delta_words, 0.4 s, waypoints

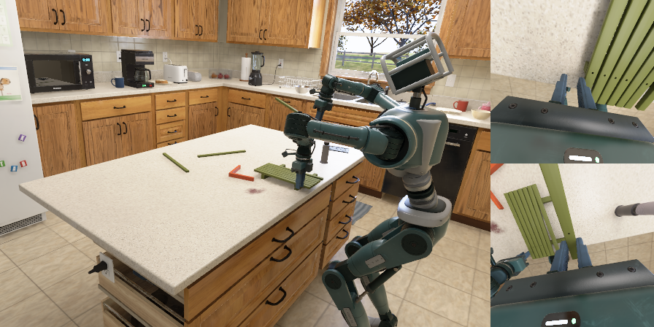R 386 355 1640, -14 98 11, 60 0 80, 17. L 283 590 1376, 0 100 0, 61 0 80, 21. Base. Camera 630, 2 34 94, 100 -6 0

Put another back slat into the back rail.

R right 0 tipaway 0 close 17 L up 26 near 2 tipaway 0
